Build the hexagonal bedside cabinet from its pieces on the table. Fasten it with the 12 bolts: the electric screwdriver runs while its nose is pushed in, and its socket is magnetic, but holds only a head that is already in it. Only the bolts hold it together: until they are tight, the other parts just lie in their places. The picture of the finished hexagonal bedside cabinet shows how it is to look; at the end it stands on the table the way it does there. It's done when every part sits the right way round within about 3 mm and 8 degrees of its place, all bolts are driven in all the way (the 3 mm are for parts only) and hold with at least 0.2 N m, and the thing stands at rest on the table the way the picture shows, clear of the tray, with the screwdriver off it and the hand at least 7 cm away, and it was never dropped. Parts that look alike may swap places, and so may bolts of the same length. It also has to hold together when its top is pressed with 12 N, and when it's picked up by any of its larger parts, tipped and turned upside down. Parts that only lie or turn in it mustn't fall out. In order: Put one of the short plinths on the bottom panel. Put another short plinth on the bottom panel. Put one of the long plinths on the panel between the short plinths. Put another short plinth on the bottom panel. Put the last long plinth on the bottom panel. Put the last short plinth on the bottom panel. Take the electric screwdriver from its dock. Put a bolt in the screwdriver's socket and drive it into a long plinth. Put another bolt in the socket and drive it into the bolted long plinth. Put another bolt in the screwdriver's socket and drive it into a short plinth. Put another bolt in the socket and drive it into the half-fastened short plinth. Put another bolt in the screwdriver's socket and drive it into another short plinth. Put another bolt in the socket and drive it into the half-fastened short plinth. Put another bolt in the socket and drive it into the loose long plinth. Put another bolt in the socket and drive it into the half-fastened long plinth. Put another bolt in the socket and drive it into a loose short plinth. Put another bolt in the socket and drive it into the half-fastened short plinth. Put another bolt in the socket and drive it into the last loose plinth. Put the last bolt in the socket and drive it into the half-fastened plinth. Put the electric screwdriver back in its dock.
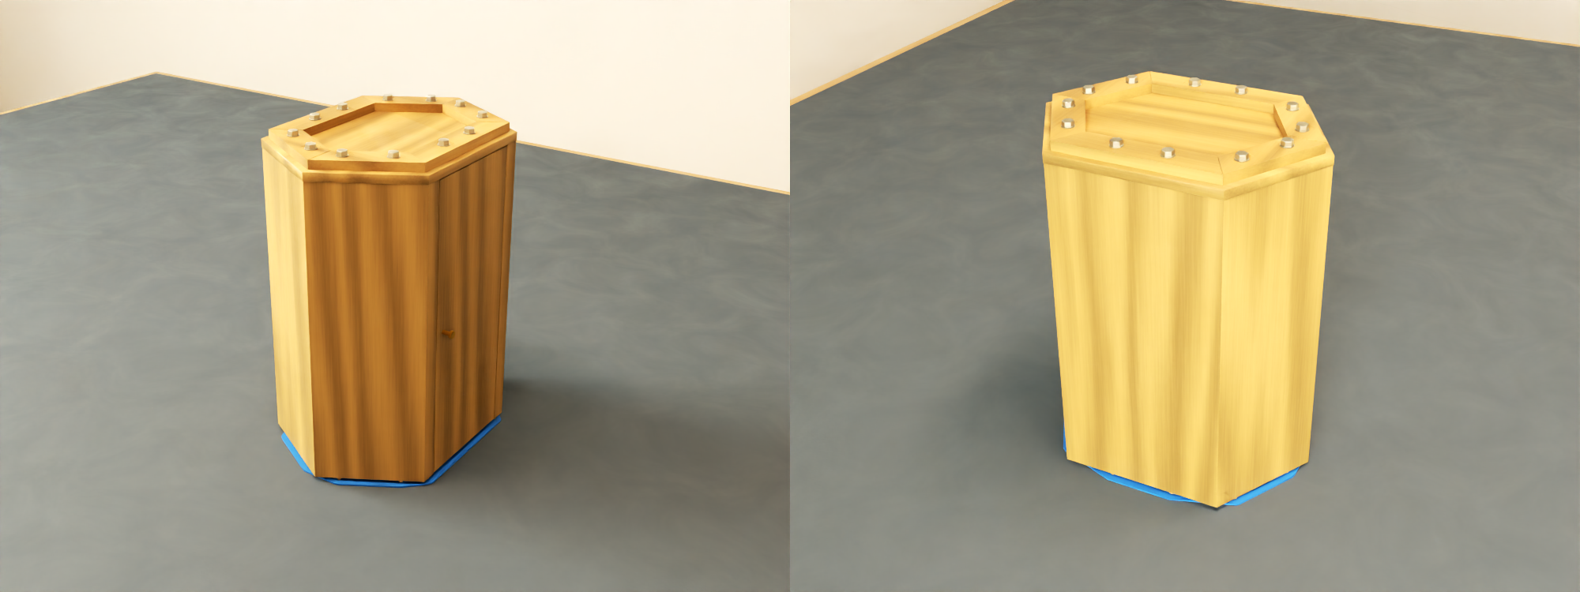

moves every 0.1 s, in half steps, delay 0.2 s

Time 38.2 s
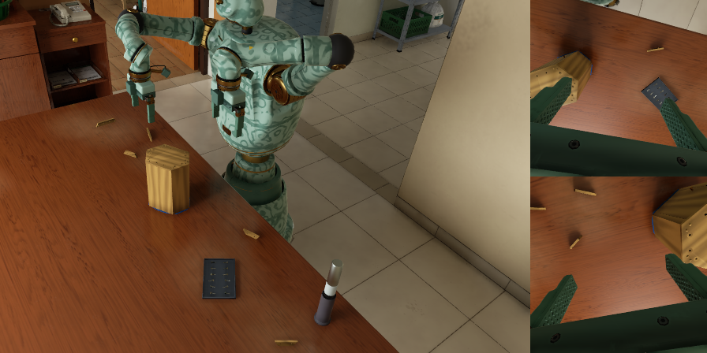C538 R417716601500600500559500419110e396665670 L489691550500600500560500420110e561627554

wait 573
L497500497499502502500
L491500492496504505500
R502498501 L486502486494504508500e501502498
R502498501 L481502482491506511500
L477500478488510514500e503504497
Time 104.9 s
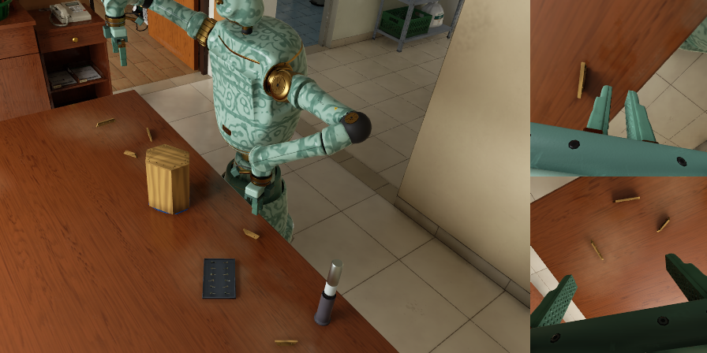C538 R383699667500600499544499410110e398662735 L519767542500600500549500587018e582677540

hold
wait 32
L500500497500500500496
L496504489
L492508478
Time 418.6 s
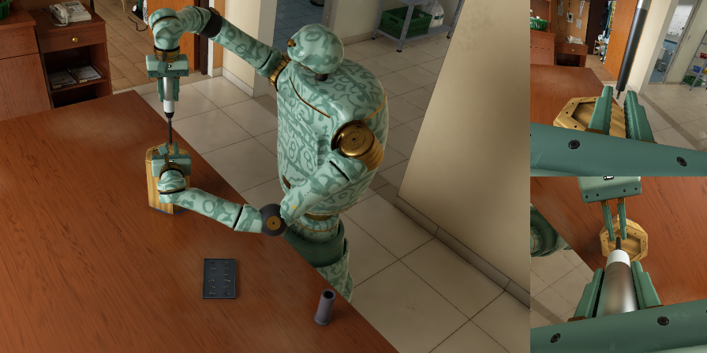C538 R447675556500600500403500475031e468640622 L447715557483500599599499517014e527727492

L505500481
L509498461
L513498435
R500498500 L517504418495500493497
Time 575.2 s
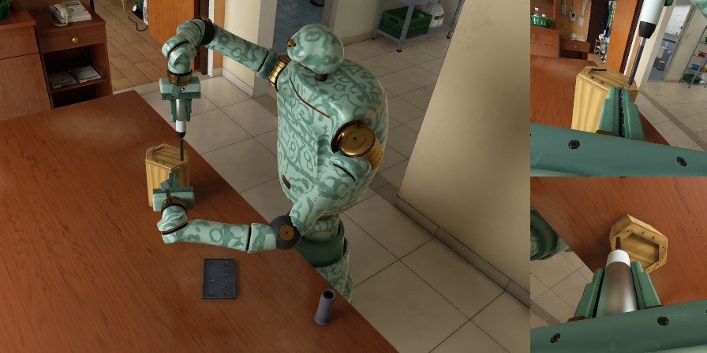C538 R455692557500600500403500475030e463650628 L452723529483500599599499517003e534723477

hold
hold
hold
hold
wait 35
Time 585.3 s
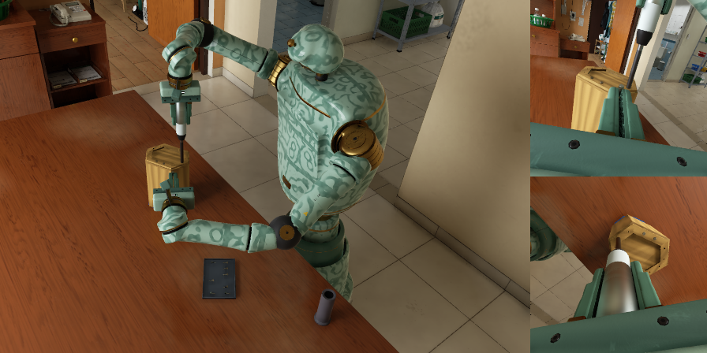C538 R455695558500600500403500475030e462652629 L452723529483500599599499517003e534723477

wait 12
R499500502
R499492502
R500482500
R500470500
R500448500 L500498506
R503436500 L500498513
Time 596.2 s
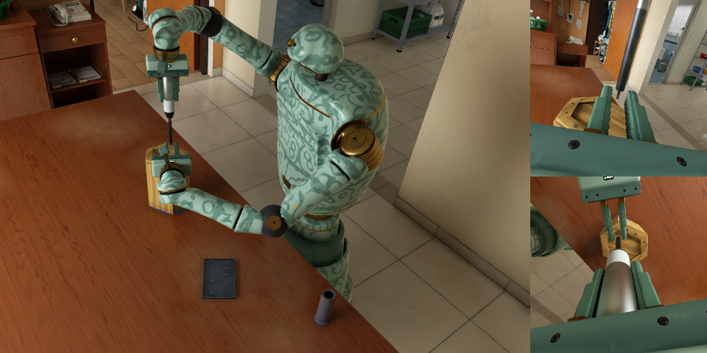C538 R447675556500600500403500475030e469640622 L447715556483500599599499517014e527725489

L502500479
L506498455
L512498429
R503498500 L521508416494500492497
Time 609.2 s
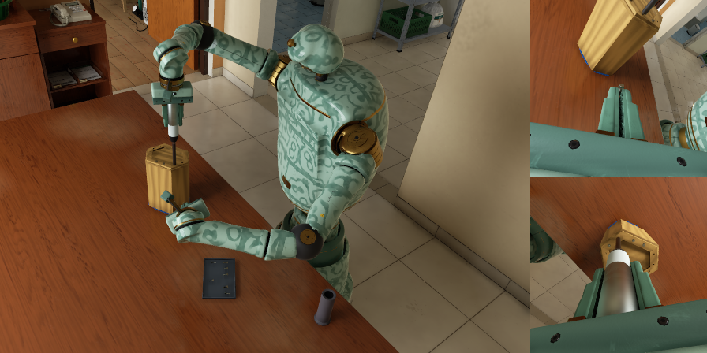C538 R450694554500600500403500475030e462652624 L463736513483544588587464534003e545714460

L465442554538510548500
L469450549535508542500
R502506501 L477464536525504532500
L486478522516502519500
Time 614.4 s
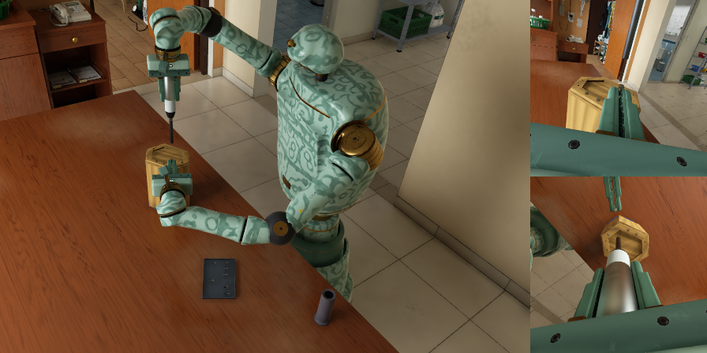C538 R447674556501600500403501475030e468640622 L449720543484499599599499516003e530724482

L495500540
L498500527
L500500516
hold
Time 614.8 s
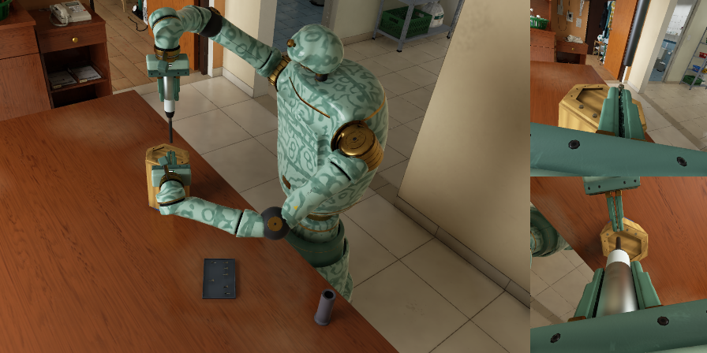C538 R447674556500600500403500475030e469640622 L447721553484500599599499516003e528725487

hold
L501498498
hold
hold
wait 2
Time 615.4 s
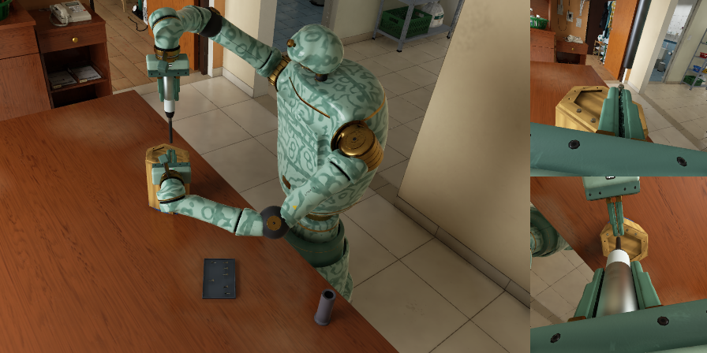C538 R447674556500600500403500475030e468640622 L447721555484500599599499516003e527725488

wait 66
L502494501
L502484504e499500504
L502478507
L501480508
L502484507
L503486503
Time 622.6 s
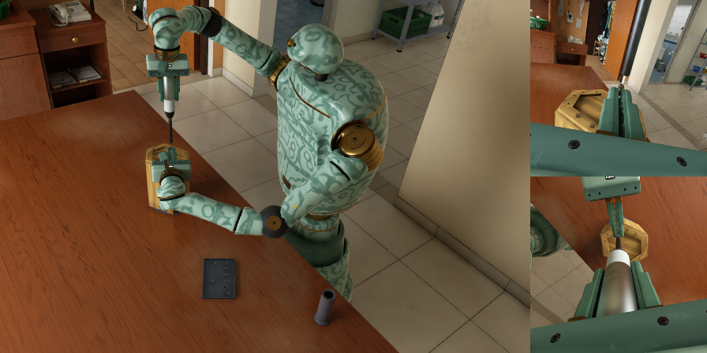C538 R447674556500600500403500475030e468640622 L447718556484500599599499516003e527725489

L504490501
L503490500
L503490500
L503488500
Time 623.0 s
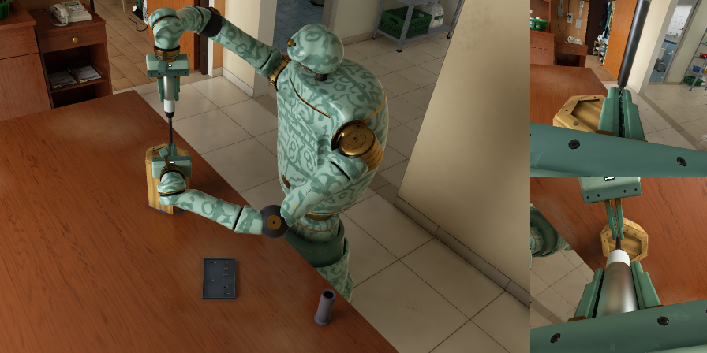C538 R447674556500600500403500475030e468640622 L447716556484500599599499516003e527725488

L503488500
L503486500
L502486501
L502490501
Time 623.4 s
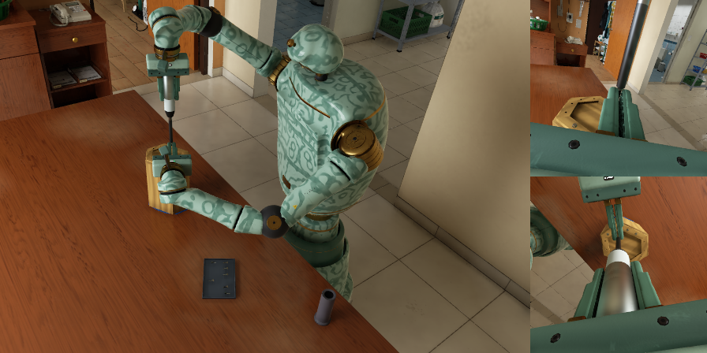C538 R447674556501600500403501475030e469640621 L448714556483500599599499517003e527724488

L502494501
L502498501
L500500500
L500502500
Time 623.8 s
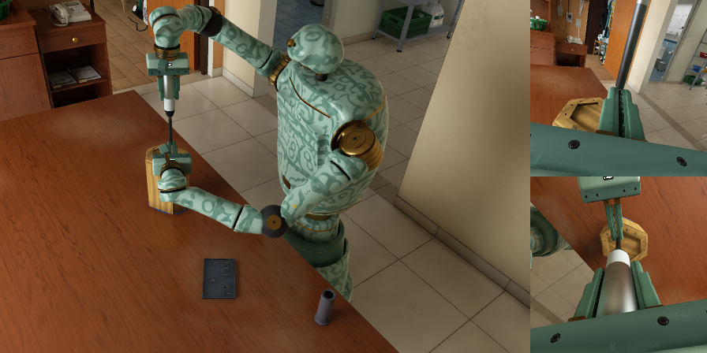C538 R447673556500600500403500475030e469639621 L448714556484501599599499516003e527724487

L502502501
L502500501
hold
hold
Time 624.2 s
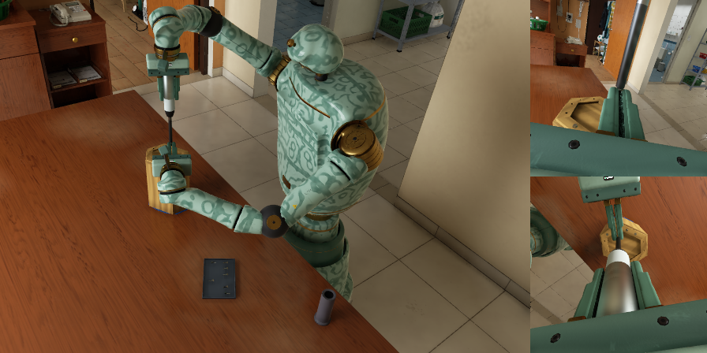C538 R447674556500600500403500475030e469640622 L447715556484500599599499516003e527724488

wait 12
L502496501500500500500
hold
L500494500
L500490500
L500488500
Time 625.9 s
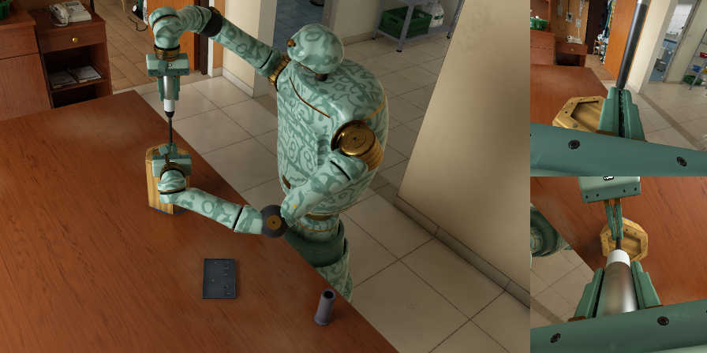C538 R447674556500600500403500475030e469640622 L447715556484500599599499516003e527724488

L502486501
L503486500
hold
hold
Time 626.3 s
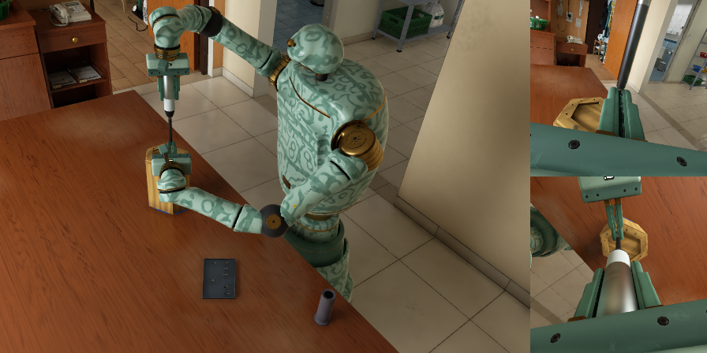C538 R447674556500600500403500475030e469640622 L447714556484501599599499516003e526724488

hold
L500496503
L502500501
L502504501
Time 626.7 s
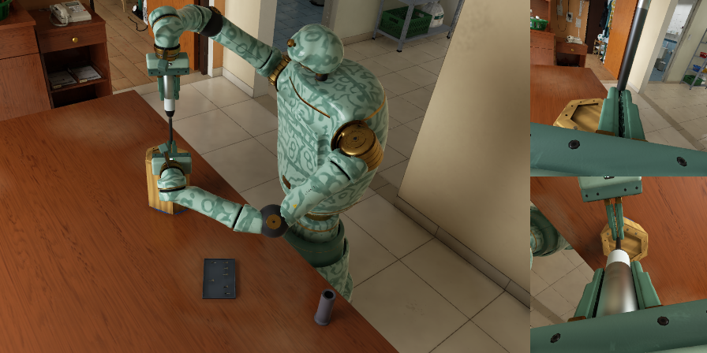C538 R447673556501600500403501475030e469639621 L447713556484501599599499516003e526723487

L502506501
R503496500 L502498501500500500500
hold
hold
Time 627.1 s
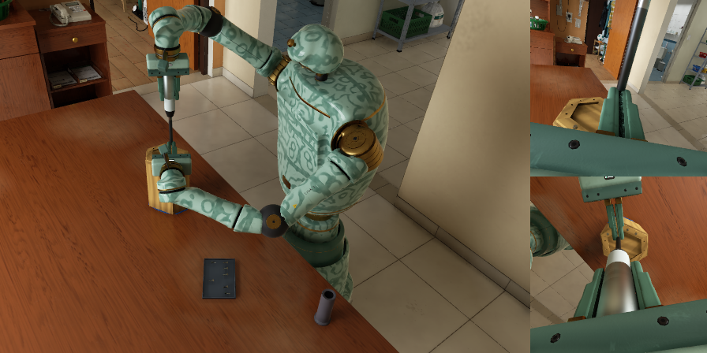C538 R447674556501600500403501475031e469640621 L447714556484500599599499516003e526724488

R502500501
L500498500
hold
hold
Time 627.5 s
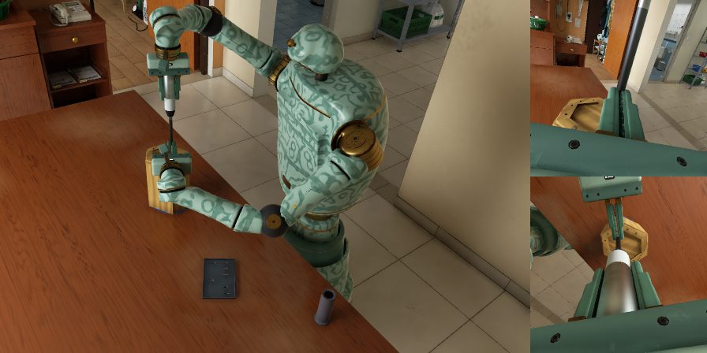C538 R448673556500600500403500475031e469639621 L447714556484501599599499516003e526723487

hold
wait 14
L502498501500500500512
hold
hold
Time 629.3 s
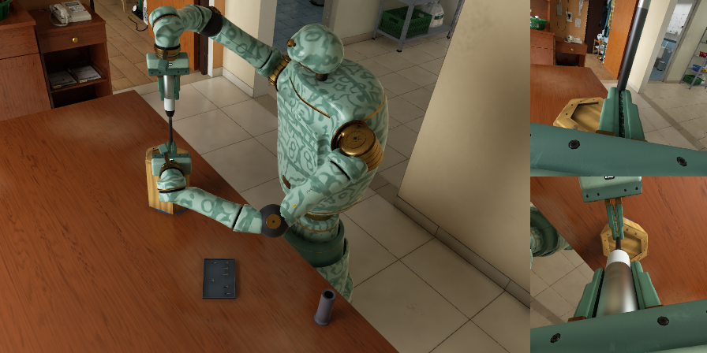C538 R447673556500600500403500475031e469639622 L447714556484501599599499516003e526723487

hold
L503500497
L506498484
L508498465
L513500438
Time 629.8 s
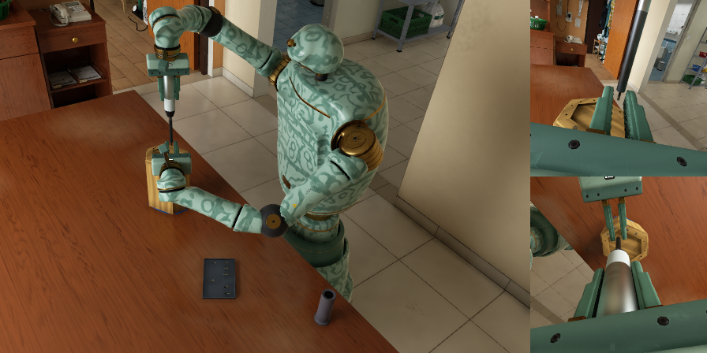C538 R447674556500600500403500475031e469640622 L447713556484501599599499516015e526723487

L519504419498500496497
R506500505 L528516414487498484509
R511504512 L537528419478496473497
R515510523 L545540425470494461497
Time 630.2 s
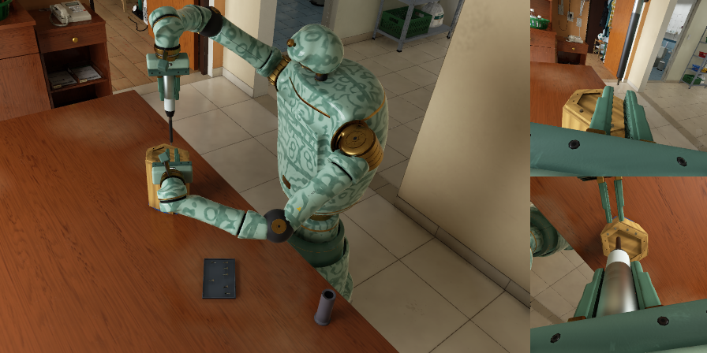C538 R447674556500600500403500475031e469640622 L450714544483502599599498517012e530723481

R518514531 L552550429463490453500
R522514537 L554558433460488451500
R525514539 L554558433460486451497
R525516539 L552558429459482452500
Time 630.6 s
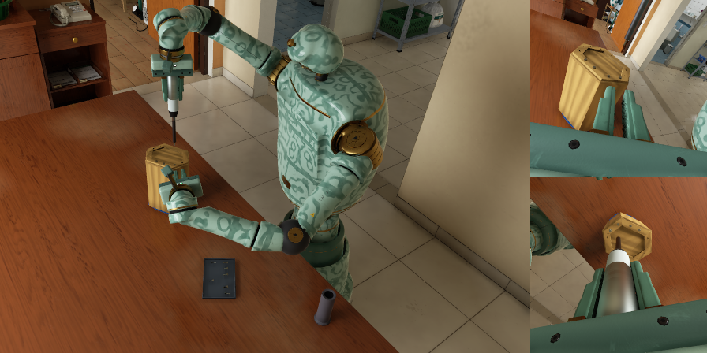C538 R450676560500600500403500475031e467641627 L459722527482526595594477524010e540718467

R523518535 L549556426459478455503
R519518527 L550554425460474458500
R511518517 L555552426460472458500
R506518508 L558550428457468461500
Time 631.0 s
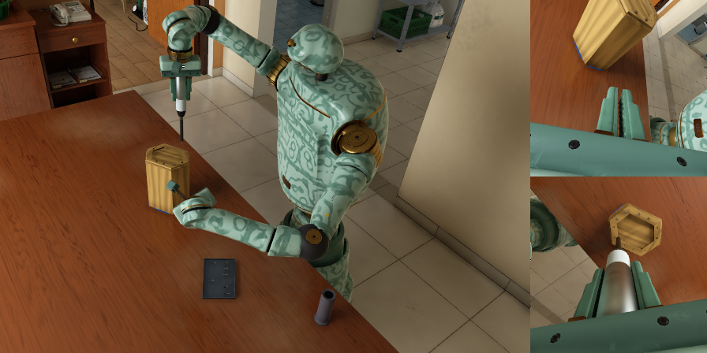C538 R455680568500600500403500475031e466644637 L469735513484557580577456546005e549710456

R505518504 L557550430457466464500
L553550427457464467500
L552552426458462470500
L555550426457460474500
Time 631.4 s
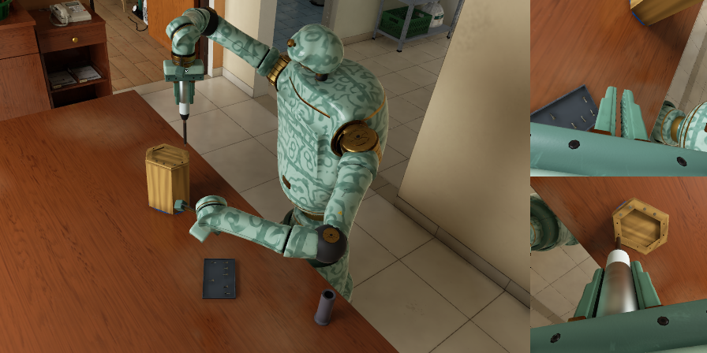C538 R456685570500600500403500475031e465647640 L481746497488582556550456575008e558703450

R503498500 L556548424456460478500
L553548425457460482500
L547550429460462485500
L534550447468470489500
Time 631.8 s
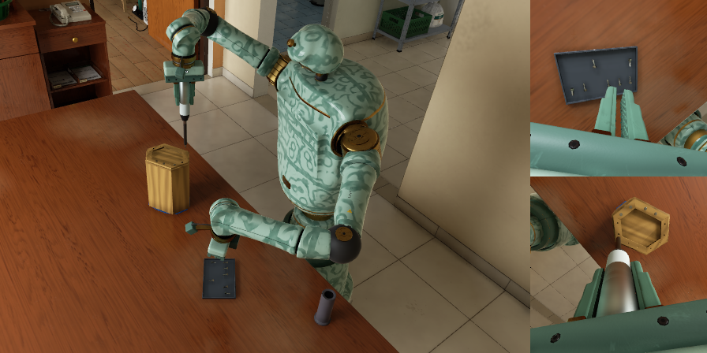C538 R456685570500600500403500475031e465647640 L492757481494596526518476595008e565699446

L523548467478480492500
L511550483488490495500
L504550493
L503540500
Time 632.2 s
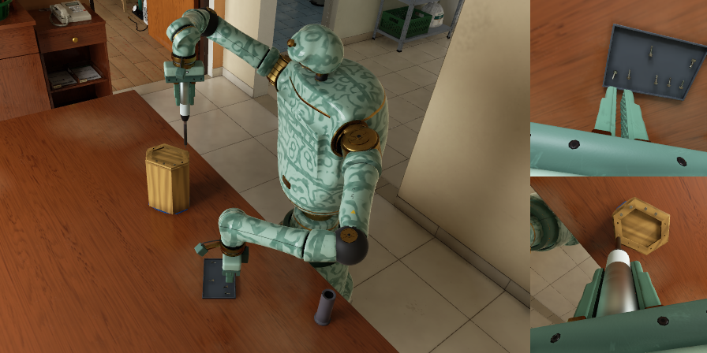C538 R456685570500600500403500475031e465647640 L500767469499600502494498600008e568700446

L502524501
hold
hold
hold
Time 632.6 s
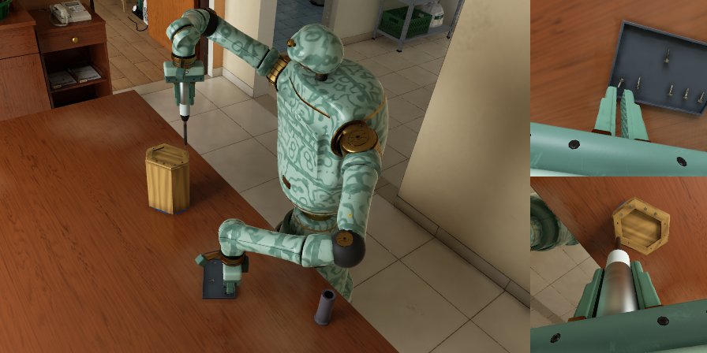C538 R456685570500600500403500475031e465647640 L501776468500600500493500600008e567704447

hold
hold
hold
hold
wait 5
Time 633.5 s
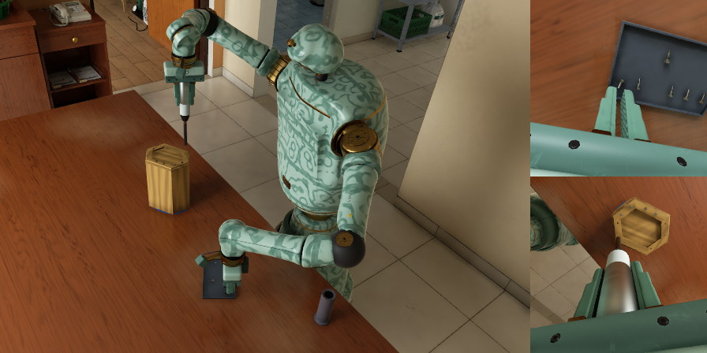C538 R456685570500600500403500475031e465647640 L500776468500600500493500600008e567704447

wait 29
R500502500 L500504503
R500512497 L499512504
R501518496 L499516504
R503516497 L500516503
R503512500 L502512501
R504508501 L502510501
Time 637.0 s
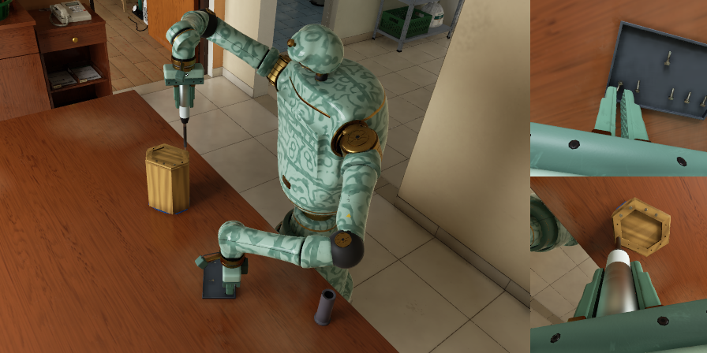C538 R456688569500600500403500475031e464648639 L500778469500600500493500600008e567705447

R503506500 L502508501
R500506500 L503508500
R500506500 L503506500
R502506501
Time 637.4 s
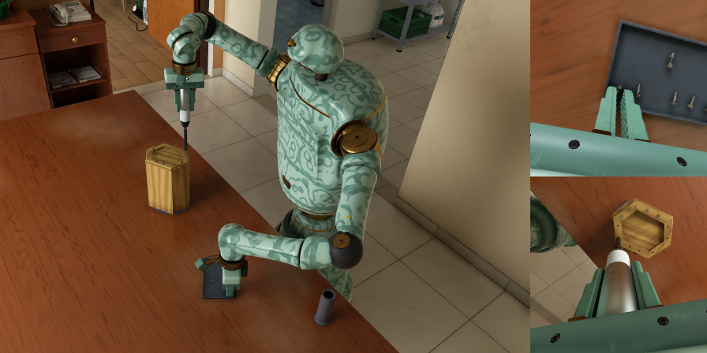C538 R456690569500600500403500475031e463650640 L500781469500600500493500600008e567706448

R502502501
hold
L500500500500500500497
R500502500
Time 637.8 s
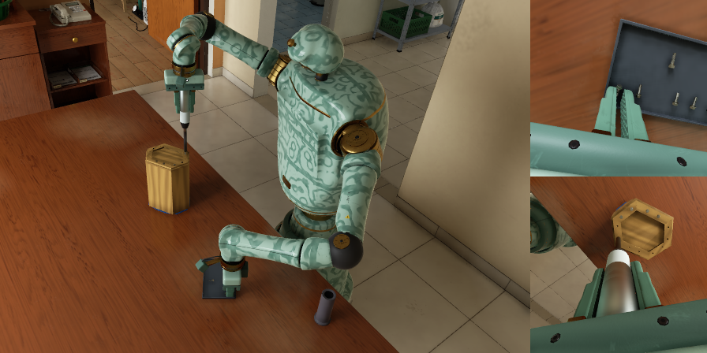C538 R456692569500600500403500475031e463651640 L500781469500600500493500600008e567707448

hold
hold
hold
L500500500500500500496
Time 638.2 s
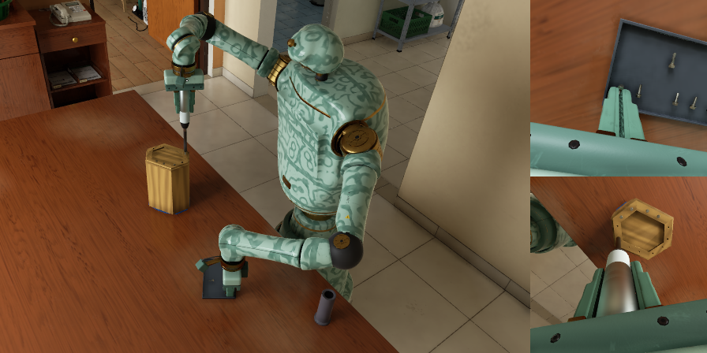C538 R456692569500600500403500475031e463651640 L500781469500600500493500600002e567707448

hold
hold
L500500500500500500509
hold
hold
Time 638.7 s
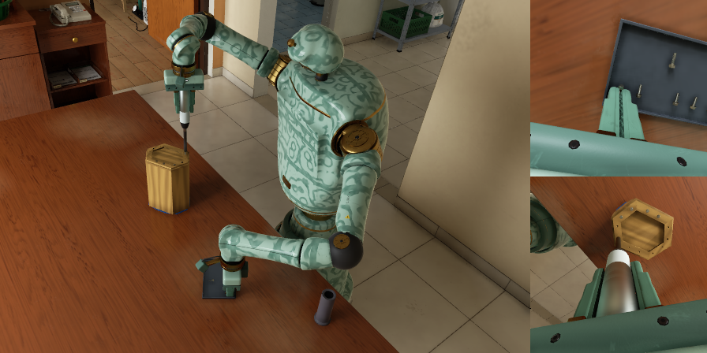C538 R456692569500600500403500475031e463651640 L500781469500600500493500600002e567707448

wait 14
R500502503
hold
R499504504
hold
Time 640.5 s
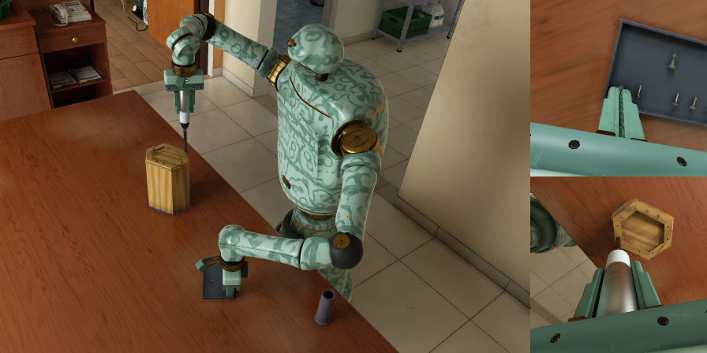C538 R456692569500600500403500475031e463651640 L500781469500600500493500600003e567707448

hold
hold
R500502503
R499502504
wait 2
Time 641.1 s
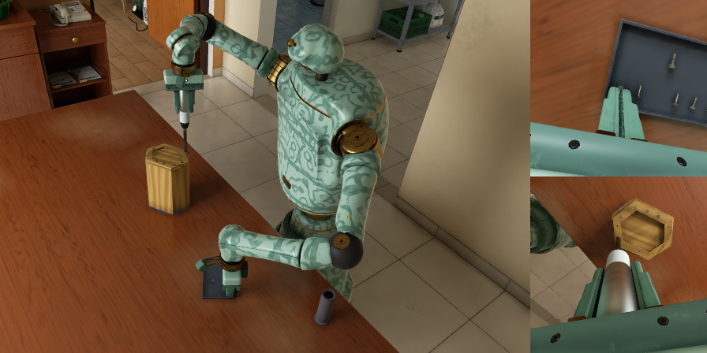C538 R456692570501600499403500475031e463651641 L500781469500600500493500600003e567707448

hold
R500504500
hold
R500504500
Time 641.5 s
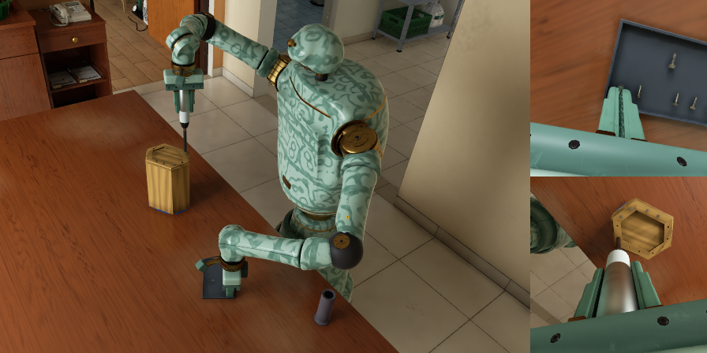C538 R456692570501600499403500475031e463651641 L500781469500600500493500600003e567707448

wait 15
R499502502
hold
hold
hold
hold
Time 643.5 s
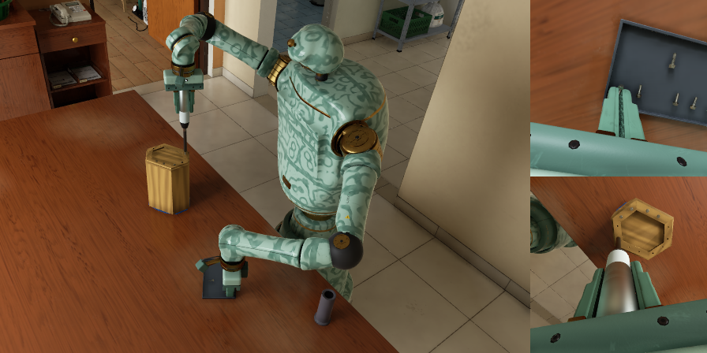C538 R456692569501600499403501475031e463651640 L500781469500600500493500600003e567707448

R500502503
R499502504
hold
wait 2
R500502500
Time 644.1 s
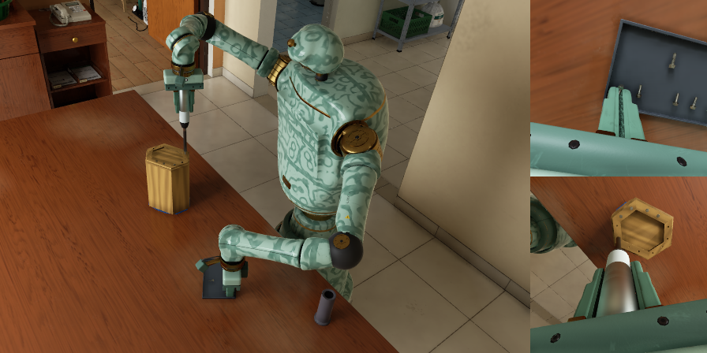C538 R456692570501600499403501475031e463651641 L500781469500600500493500600003e567707448

R501502498
hold
hold
hold
hold
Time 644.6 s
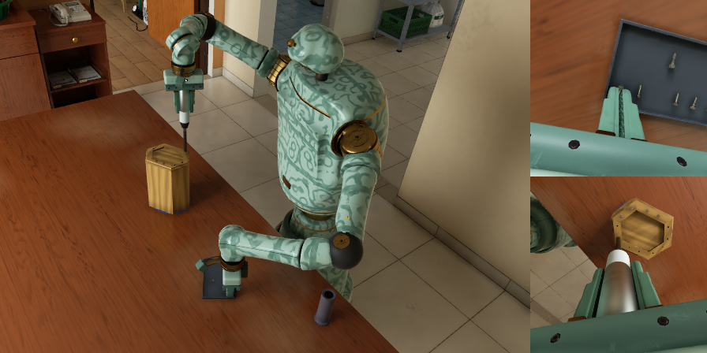C538 R456692569501600500403500475031e463651640 L500781469500600500493500600003e567707448

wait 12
R500500503
hold
R499500504
hold
hold
hold
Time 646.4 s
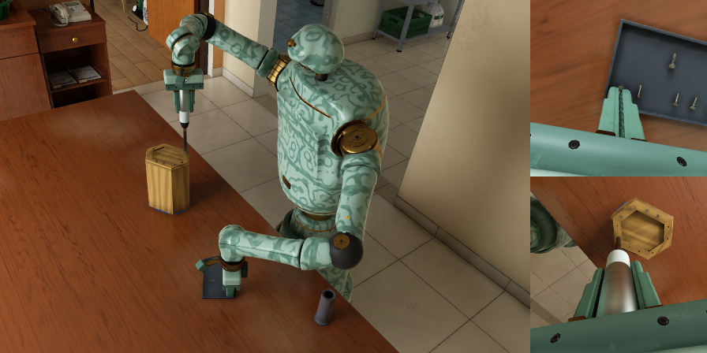C538 R456691570501600499403500475031e463651641 L500781469500600500493500600003e567707448

R501498498
R503500497
hold
hold
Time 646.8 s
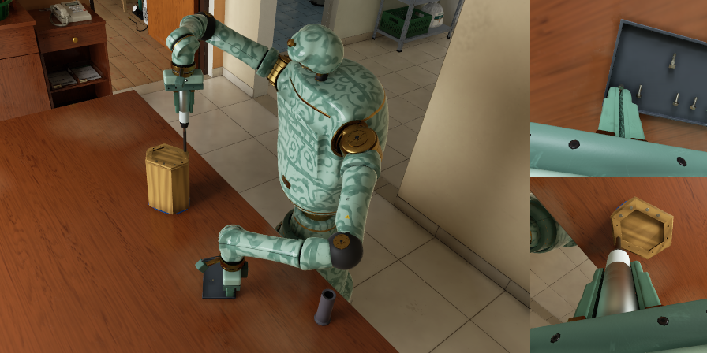C538 R456692570501600500403500475031e463651640 L500781469500600500493500600003e567707448

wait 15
R503500500 L502498501
R503504500 L502492501
R501506498 L502480501
R500508500 L499464504
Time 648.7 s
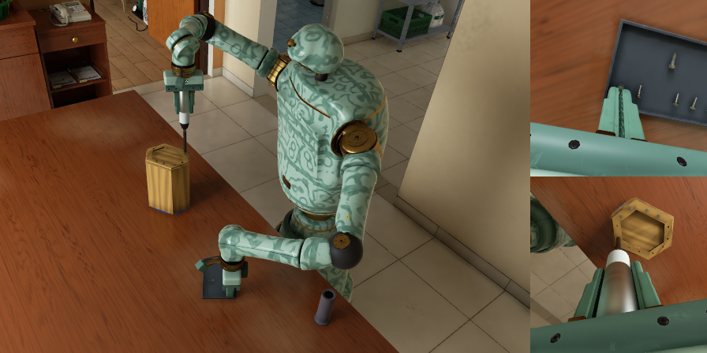C538 R456692569500600500403500475031e463651640 L500781469500600500493500600003e567706448

R500508500 L489454517509508502500
R500512500 L474452533522522508500
R500512500 L462452549534534513500
R499508502 L453450559541540516500
